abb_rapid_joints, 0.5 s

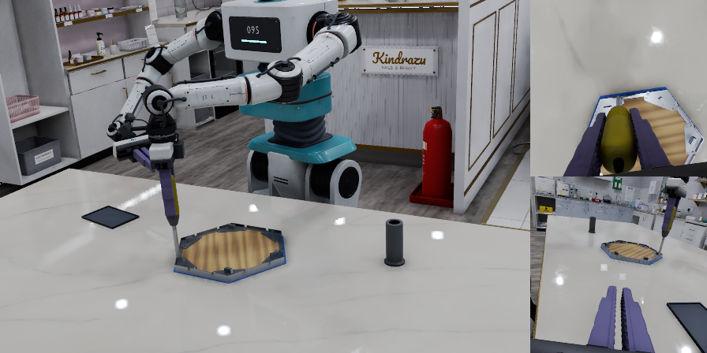R joints 18 70 -61 80 -13 66 -131, 361 -260 93, 17 96 -23, 98 -17 0, 8. L joints 76 14 -71 45 69 -91 165, 620 165 147, 0 0 -100, -70 -71 0, 34. Torso joints 409. Base. Camera 1464 1359 721, -66 -68 -34, -70 71 -7
T_ROB_R: MoveAbsJ [18.4,69.8,-60.7,79.6,-13.2,66.3,-130.6], vmax, fine, tool0;
T_ROB_R: g_MoveTo 7.9;
T_ROB_L: MoveAbsJ [76.2,13.5,-71.0,45.3,69.5,-91.2,164.7], vmax, fine, tool0;
T_ROB_L: g_MoveTo 33.6;
Set_torso [408.5];
Set_base [0.0,0.0,0.0];

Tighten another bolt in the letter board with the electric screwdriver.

T_ROB_R: MoveAbsJ [18.4,69.7,-60.8,79.5,-13.2,66.4,-130.7], vmax, fine, tool0;
T_ROB_R: g_MoveTo 8.9;
T_ROB_L: MoveAbsJ [76.6,13.7,-70.8,45.7,69.5,-91.8,164.9], vmax, fine, tool0;
T_ROB_L: g_MoveTo 23.6;
